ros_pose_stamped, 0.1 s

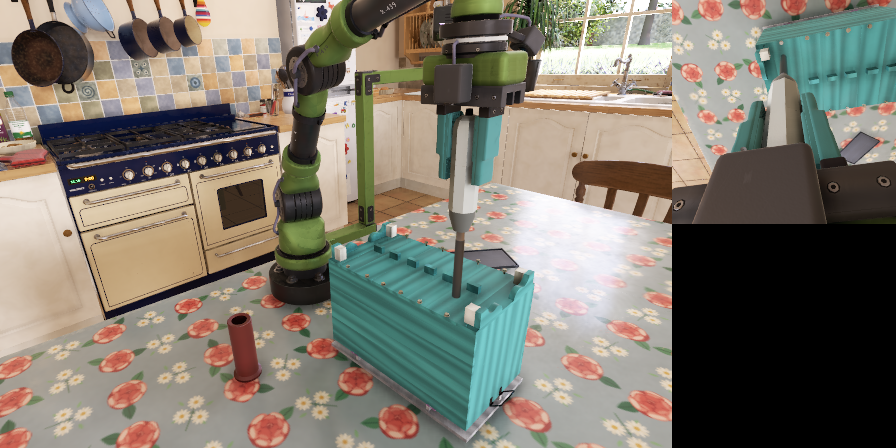R 444 -35 373, 1 0 -100, -100 -9 -1, 32. Camera 718 -415 500, -75 53 -39, 59 80 -5
pose: {position: {x: 0.4436, y: -0.0348, z: 0.3732}, orientation: {x: -0.740, y: 0.673, z: -0.002, w: 0.003}}
gripper: {position: 0.0318}

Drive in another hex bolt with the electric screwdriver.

pose: {position: {x: 0.4398, y: 0.0062, z: 0.3792}, orientation: {x: -0.740, y: 0.673, z: -0.003, w: 0.003}}
gripper: {position: 0.0005}
